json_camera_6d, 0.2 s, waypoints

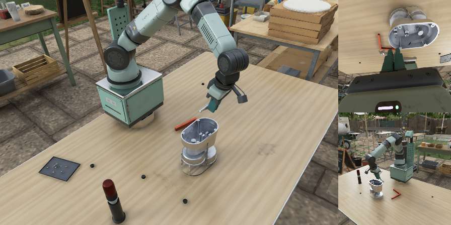R 167 -20 957, -14 62 77, -65 53 -54, 8. Camera 848, -5 -79 -62
{"arm": {"position": [0.167, -0.020, 0.957], "rotation": [0.745, 0.582, -0.328, -0.652, 0.528, -0.545], "gripper": 0.008}}

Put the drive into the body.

{"arm": {"position": [0.146, 0.012, 0.938], "rotation": [0.696, 0.625, -0.353, -0.699, 0.478, -0.531], "gripper": 0.000}}
